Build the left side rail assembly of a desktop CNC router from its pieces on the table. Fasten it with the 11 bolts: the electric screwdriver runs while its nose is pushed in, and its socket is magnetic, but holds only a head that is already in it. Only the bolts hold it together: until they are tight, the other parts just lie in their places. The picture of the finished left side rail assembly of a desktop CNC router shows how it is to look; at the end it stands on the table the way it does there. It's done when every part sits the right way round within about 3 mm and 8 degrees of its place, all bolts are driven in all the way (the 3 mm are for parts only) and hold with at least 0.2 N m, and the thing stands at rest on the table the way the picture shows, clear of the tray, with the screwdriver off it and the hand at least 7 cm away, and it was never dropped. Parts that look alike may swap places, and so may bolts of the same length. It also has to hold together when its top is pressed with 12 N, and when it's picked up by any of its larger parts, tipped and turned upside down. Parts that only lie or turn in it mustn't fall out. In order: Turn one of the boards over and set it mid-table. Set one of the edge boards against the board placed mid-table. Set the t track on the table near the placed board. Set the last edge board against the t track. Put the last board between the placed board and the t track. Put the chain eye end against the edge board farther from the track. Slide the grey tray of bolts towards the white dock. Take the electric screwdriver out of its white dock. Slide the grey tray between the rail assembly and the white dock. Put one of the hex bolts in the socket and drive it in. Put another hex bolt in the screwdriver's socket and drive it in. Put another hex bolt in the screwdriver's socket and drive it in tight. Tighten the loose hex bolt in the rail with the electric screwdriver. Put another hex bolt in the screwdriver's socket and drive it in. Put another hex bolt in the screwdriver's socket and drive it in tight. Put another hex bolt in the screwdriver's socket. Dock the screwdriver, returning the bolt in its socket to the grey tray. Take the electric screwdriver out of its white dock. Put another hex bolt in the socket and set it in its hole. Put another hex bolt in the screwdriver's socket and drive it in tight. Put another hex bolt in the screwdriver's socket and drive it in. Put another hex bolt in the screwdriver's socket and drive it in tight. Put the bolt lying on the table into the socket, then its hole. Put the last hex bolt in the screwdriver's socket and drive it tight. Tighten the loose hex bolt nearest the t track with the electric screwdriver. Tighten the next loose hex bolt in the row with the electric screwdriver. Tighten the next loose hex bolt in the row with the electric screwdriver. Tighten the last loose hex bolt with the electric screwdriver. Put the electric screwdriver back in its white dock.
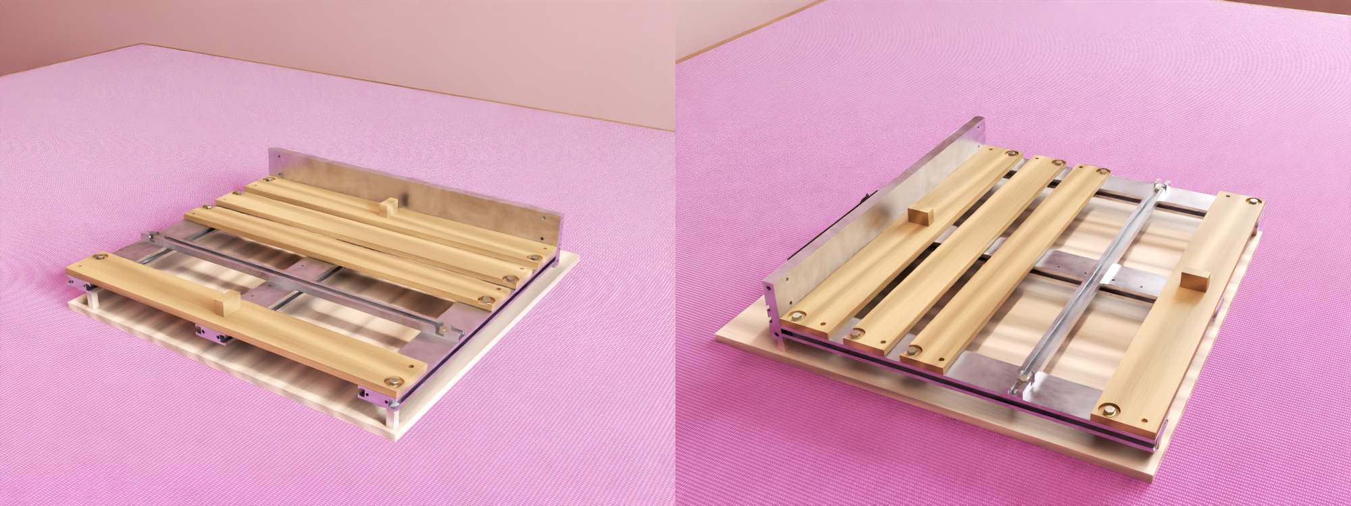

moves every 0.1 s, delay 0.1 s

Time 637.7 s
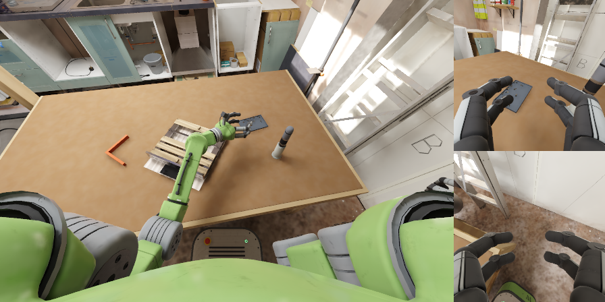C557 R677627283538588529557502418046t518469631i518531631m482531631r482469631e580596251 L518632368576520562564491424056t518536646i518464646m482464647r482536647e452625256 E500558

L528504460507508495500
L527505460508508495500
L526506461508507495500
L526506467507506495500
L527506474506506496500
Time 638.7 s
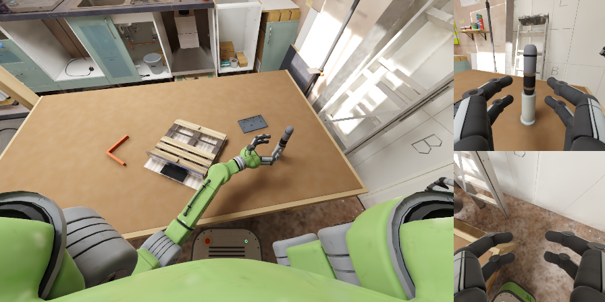C557 R677627283538588529557502418046t518469631i518531631m482531631r482469631e580596251 L546637342587499549549501413056t518536646i518464646m482464647r482536647e450633247 E500558

L501499500
hold
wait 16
Lt500498500i500503500m500503500r500497500
L501499501t500496500i500505500m500505500r500495500
L503498502t500496500m500505500
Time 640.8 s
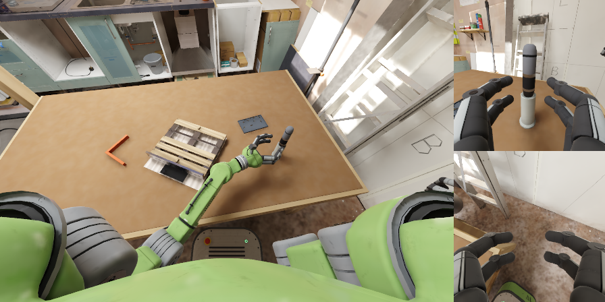C557 R677627283538588529557502418046t518469631i518531631m482531631r482469631e580596251 L547637342587499548548500413054t518535646i518465646m482465647r482535647e451633248 E500558

L507498504t500496500i500504500m500504500r500496500
L510498506500500501500i500504499m500504499r500496499
L513498508t500496500i500507499m500507499r500493499
L514499509t500496500i500507499m500507499r500493499
L514498509t500500501i500498501m500498501r500502501
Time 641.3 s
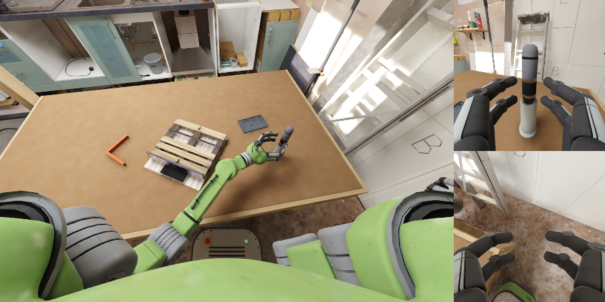C557 R677627283538588529557502418046t518469631i518531631m482531631r482469631e580596251 L553636346588499548548501412041t518529646i518473646m482473646r482527646e454633252 E500558

L512498507500500501500i500496501m500496501r500504501
L509499505t500502500
L505499503
hold
L500500499
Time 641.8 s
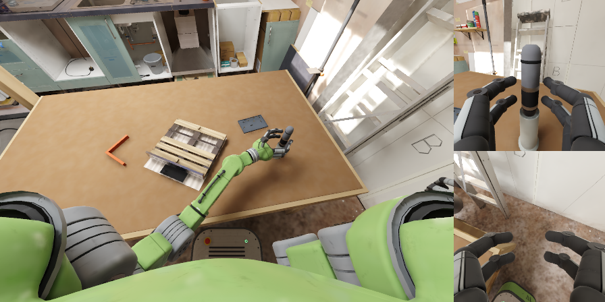C557 R677627283538588529557502418046t518469631i518531631m482531631r482469631e580596251 L558636349588500548548501412044t518530646i518471647m482470647r482529647e458632257 E500558

hold
L499499499
Lt500498500i500503500m500503500r500497500
Lt500495500i500505500m500505500r500495500
Li500505500m500505500r500495500
Lt500495500i500505500m500505500r500495500
Lt500496500i500505500m500505500r500495500
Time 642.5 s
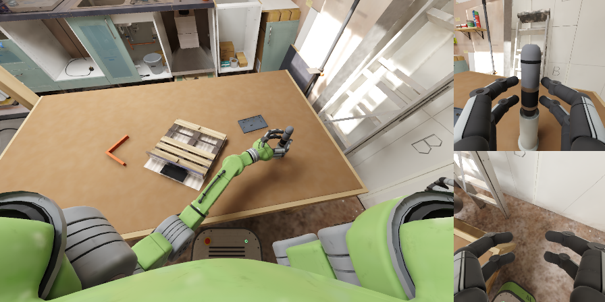C557 R677627283538588529557502418046t518469631i518531631m482531631r482469631e580596251 L558636349588500548548501412035t518526646i518475647m482475647r482525647e458632257 E500558

Lt500496500i500505500m500505500r500495500
Lt500496500i500505500m500505500r500499500
Lt500501500i500501500m500502500
Lt500497499i500505498m500505498r500494498
Lt500495498i500507497m500507497r500491497
Li500506498m500506498
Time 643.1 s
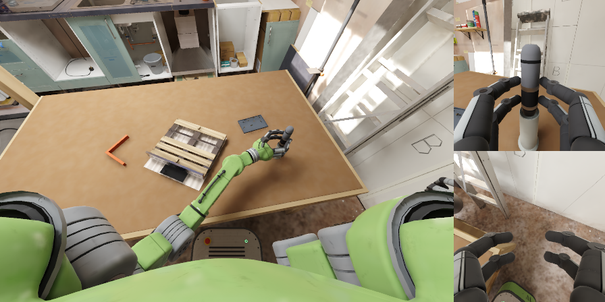C557 R677627283538588529557502418046t518469631i518531631m482531631r482469631e580596251 L558636349588500548548501412028t518523647i518479647m482479647r482523647e458632257 E500558

hold
Lr500492498
Lm500506498
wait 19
Lt500494498i500509497m500509497r500489497
Lt500484494i500523490m500523490r500475490
Lt500473488i500537480m500538480r500461480
Lt500468484i500543474m500544473r500455473
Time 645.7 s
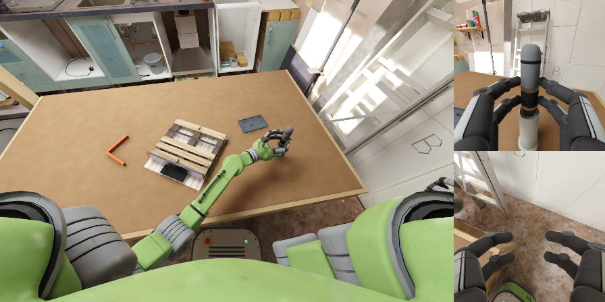C557 R677627283538588529557502418046t518469631i518531631m482531631r482469631e580596251 L558636349588500548548501412025t518521646i518480646m482480646r482521646e458632257 E500558

hold
hold
hold
hold
hold
Lr500456473
hold
hold
hold
hold
hold
Lt500469484
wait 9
L499494499
L499488499
L499477500
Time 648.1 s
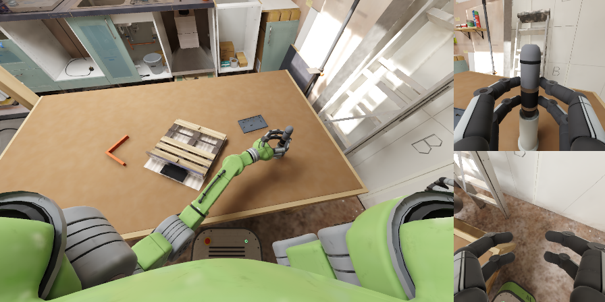C557 R677627283538588529557502418046t518469631i518531631m482531631r482469631e580596251 L558635349588500548548501412024t518520646i518481645m482481646r482520646e458631257 E500558

L499468501
L498461500
L498459499
L497460500
L493464501
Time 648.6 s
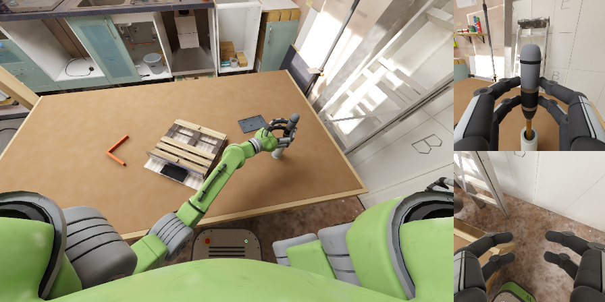C557 R677627283538588529557502418046t518469631i518531631m482531631r482469631e580596251 L558617350588501548548501412024t518520646i518481645m482481646r482520646e459625258 E500558

L483473506
L473481511500499499500
L462491516
L454497520501498500500
L451501522501498500500i500542475
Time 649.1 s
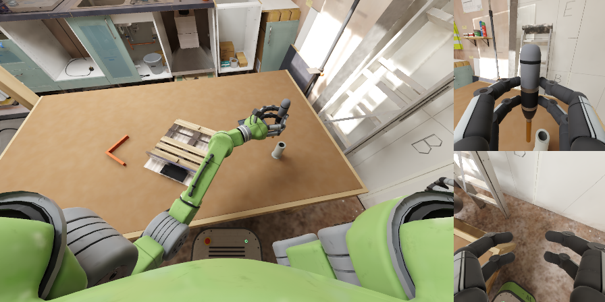C557 R677627283538588529557502418046t518469631i518531631m482531631r482469631e580596251 L544607356587500549549501413024t518520646i518481645m482481646r482520646e456621258 E500558

L451503522500498499500
L452503523500498499500
L452503524500498500500
L451502523501498500500
L451501522501497499500
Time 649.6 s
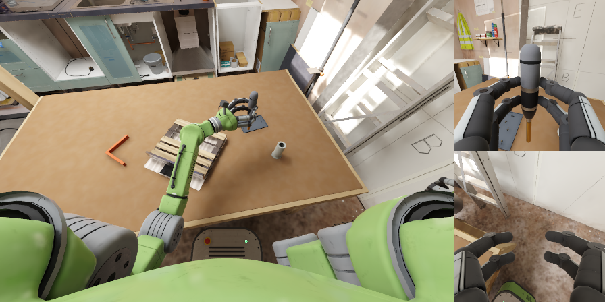C557 R677627283538588529557502418046t518469631i518531631m482531631r482469631e580596251 L518609368585500552552501415023t518520646i518481645m482481646r482520646e453623261 E500558

L453501520
L458500518500498500500
L469500513500498500500
L481500508
L491500503
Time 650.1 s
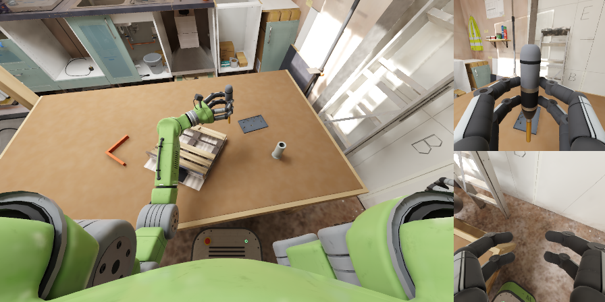C558 R677627283538588529557502418046t518469631i518531631m482531631r482469631e581596251 L498610378583499555555501417023t518520646i518481645m482481646r482520646e449623267 E500558

hold
Lr500456472
hold
Lt500469483
Lm500543474
hold
Lr500456473
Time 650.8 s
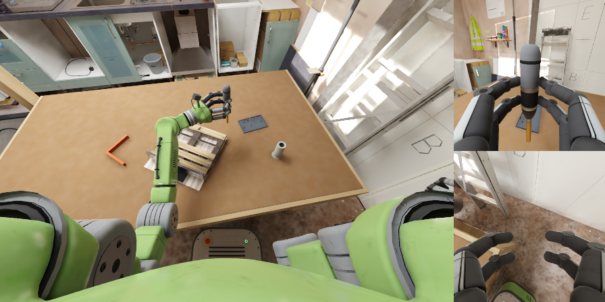C558 R677627283538588529557502418046t518469631i518531631m482531631r482469631e580596251 L497610379583499555555501417023t518520645i518481645m482481646r482520646e448623268 E500558

hold
hold
hold
hold
hold
hold
hold
hold
Lt500470484
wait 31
R498499500
R494498504500499500500
R488497509500497500500e497508503
R478495518500495501500 Le500499501
R470495525499493501500e491514506
R465492530499492501500 Le500497500
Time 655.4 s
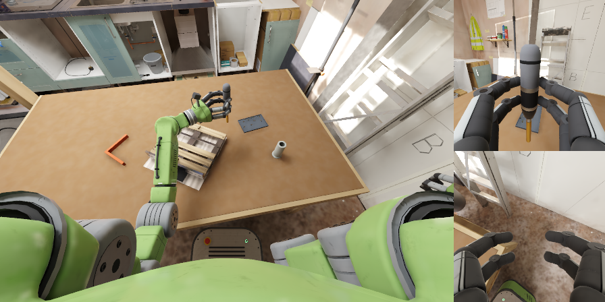C558 R672626288536588530561502420046t518469631i518531631m482531631r482469631e578598252 L496609379583499555555501417023t518520645i518481645m482481646r482520646e448623268 E500558

R462493533499491502500e493516509
R463488534500490502500e497517510 Le500495500
R463493532500490502500e498516511 Li500542476
R463490534500491502500e496508511 Le500496501
R462495535500491502500 L499500499
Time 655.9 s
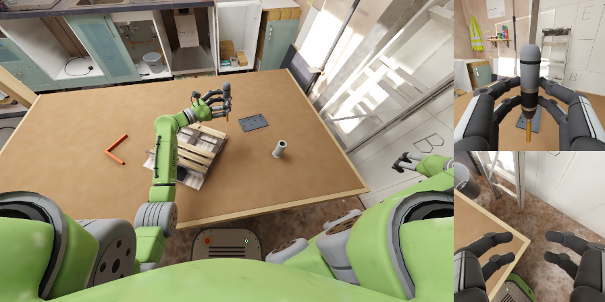C558 R653619305530589535573502431046t518469631i518531631m482531631r482469631e573604256 L497607379583499555555501417023t518520645i518481645m482481646r482520646e448620268 E500558

R461494535500490502500
R459497534500490502500e491504509
R459498535500490502500 Le500500500
R461498536501490501500e493502511
R462497536501491501500
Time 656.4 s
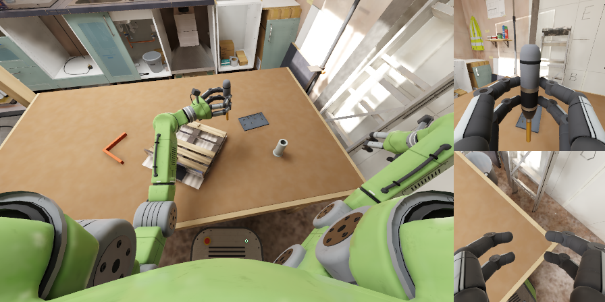C558 R632616325522590538583504445046t518469631i518531631m482531631r482469631e569604261 L497605379583499555555501417023t518520645i518480645m482481646r482520646e449619268 E500558

R462500535501491502500
R463499535501490501500
R464502534501490501500
R464502533502491501500
R465502532502491501500
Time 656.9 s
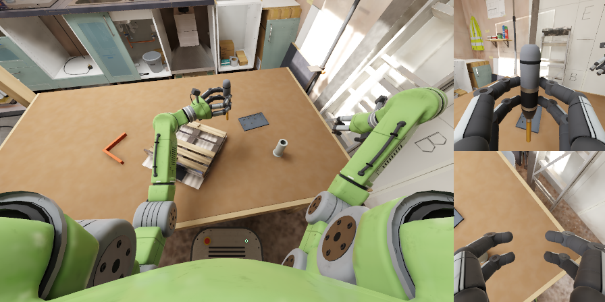C558 R612616345513590542592505460046t518469631i518531631m482531631r482469631e565603267 L497605379583499555555501417023t518520645i518480645m482481646r482520646e449619268 E500558

R464501533502490501500
R463500533502491500500
R462499532502491500500
R461499532503491500500
R461499534503491501500
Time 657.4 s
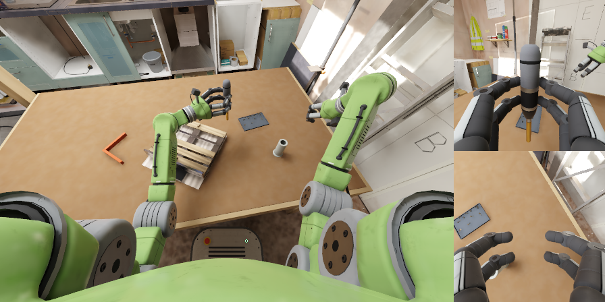C558 R592617363506589546597506476046t518469631i518531631m482531631r482469631e561603275 L497605379583499555555501417023t518520645i518480645m482481646r482520646e449619268 E500558

R461498535502491500500
R462498534502490500500
R464498534503490500500
R465500533504491500500
R466504532504491500500
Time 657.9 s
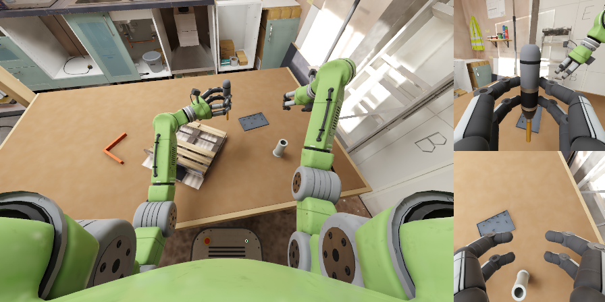C558 R571616382497587549600507494046t518469631i518531631m482531631r482469631e557600286 L497605378583499555555501417023t518520645i518480645m482481646r482520646e449619268 E500558

R467511531504491500500
R468518530504491500500 Lr500456472
R470524528504491500500
R471528527504492500500
R472530526504492500500
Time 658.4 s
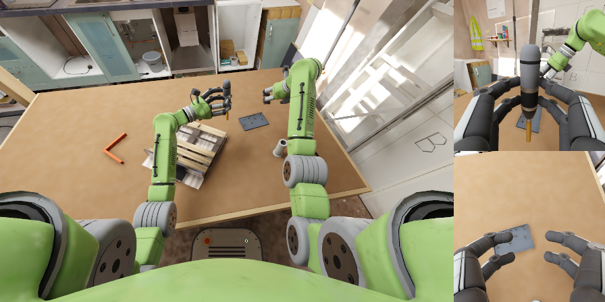C558 R553624400489585552599506511046t518469631i518531631m482531631r482469631e553600296 L497605378583499555555501417023t518520645i518480645m482481646r482520646e449619268 E500558

R472531526504491499500
R472531526504491499500
R472530525505492500500
R474527523505493500500
R477523519504493499500
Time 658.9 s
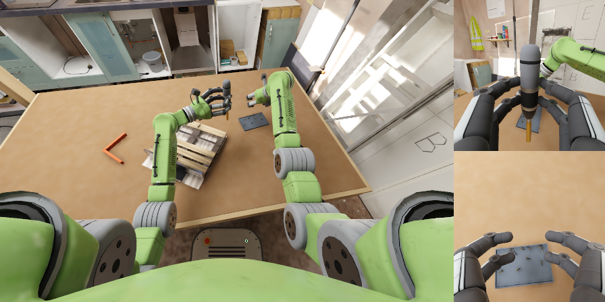C558 R537641415481582554596504527046t518469631i518531631m482531631r482469631e548602304 L497605378583499555555501417023t518520645i518480645m482481646r482520646e449619267 E500558

R484517514503495500500e495494511
R492511508503497500500
R498504503
hold
hold
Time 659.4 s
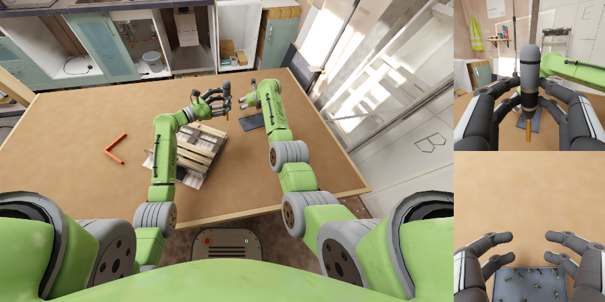C558 R529650422478580556594502535046t518469631i518531631m482531631r482469631e546601309 L497605378583499555555501417023t518520645i518480645m482481646r482520646e449619267 E500558

hold
hold
hold
hold
R500499498
hold
hold
R500499499
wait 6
R500500498
R500503498
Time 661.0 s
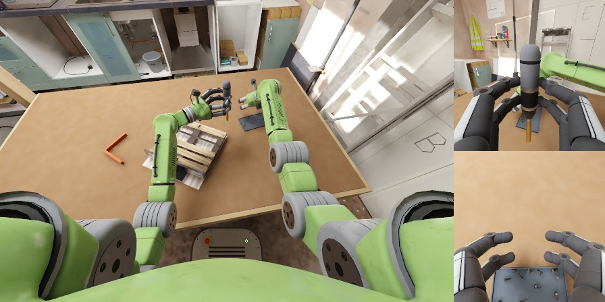C558 R530650422478580556594502534046t518469631i518531631m482531631r482469631e546602309 L497605378583499555555501417023t518520645i518480645m482481646r482520646e449619267 E500558

R500506497
R500510496
R499514496
R498514497
R499513498
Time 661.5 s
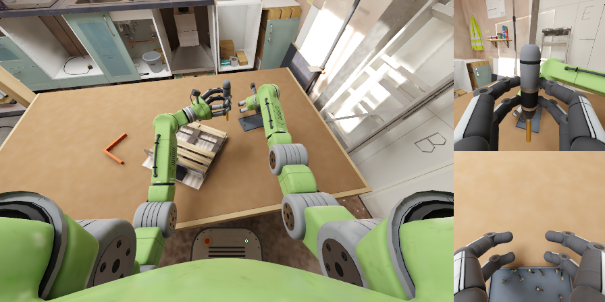C558 R529656421478580556594502534046t518469631i518531631m482531631r482469631e545604308 L497605378583499555555501417023t518520645i518480645m482481646r482520646e449619267 E500558

R499511498500501500500
R500509498
R500506499
R500502499
hold
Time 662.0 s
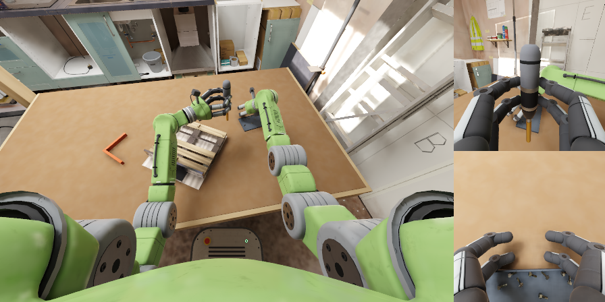C558 R529661421478580556594502534046t518469631i518531631m482531631r482469631e545605308 L497605378583499555555501417023t518520645i518480645m482481646r482520646e449619267 E500558

hold
hold
Lm500543473
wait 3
R500500499
R500502499m500501500r500501500
R500503499
hold
R501504498
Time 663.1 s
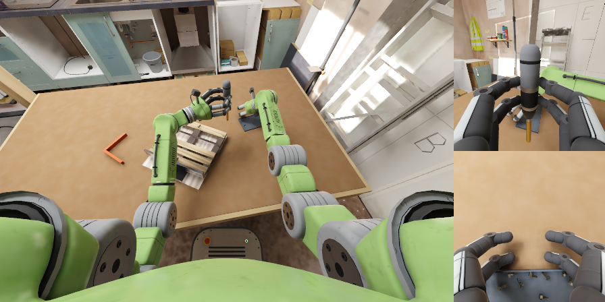C558 R529661421478580556594502534046t518469631i518531631m482531630r482469630e545605308 L497605378583499555555501417023t518520645i518480645m482481646r482520646e449619268 E500558

Rr500500501
R501504497
R502504495
R503505493
R504505492
R505505490499503500500m500501501
R506505489499505500500
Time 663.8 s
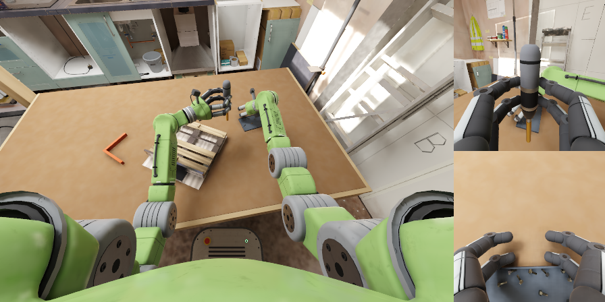C558 R530661420478580556594502534046t518469631i518531631m482531630r482469630e546607306 L497605378583499555555501417023t518520645i518480645m482481646r482520646e449619268 E500558

R508505488500507500500
R510506486499510500500
R512507482499512500500
R512508480499513500500
R512509479498513500500
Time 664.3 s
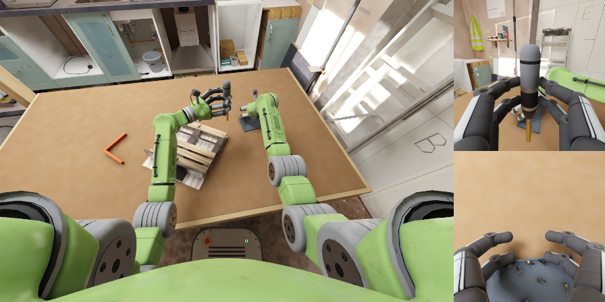C558 R534660415486579560598502520046t518469631i518531631m482530631r482469631e545611300 L497606378583499555555501417023t518520645i518480645m482481646r482520646e449619267 E500558

R511508481498513501500
R510508482498513501500
R509507481499513500500m500504502r500500499
R508507480499513500500
R508507480499513501500m500505502
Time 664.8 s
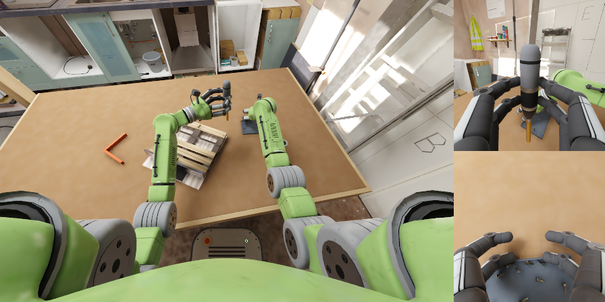C558 R538660408499579561600502498046t518469631i518531631m482529630r482469631e544614292 L497606378583499555555501417023t518520645i518480645m482481646r482520646e449619267 E500558

R507507480499513501500m500505502
R506507480499514500500m500506502
R505507480499514500500
R505507480499513500500m500507502
R504506479499513501500
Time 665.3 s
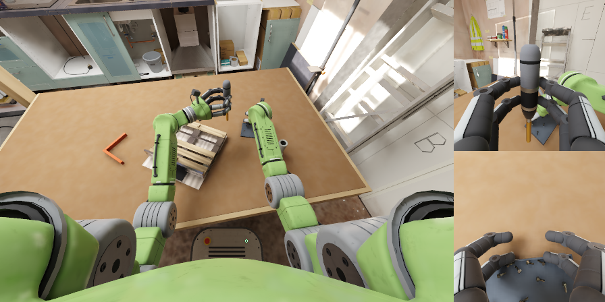C558 R541660400513579560597503475046t518469631i518531631m482529630r482469630e542617286 L497605378583499555555501417023t518520645i518480645m482481646r482520646e449619268 E500558

R502506479499513501500m500508502
R501506480499511500500
R499506480499509500500
R497506480499506500500r500500501
R494506481499503500500
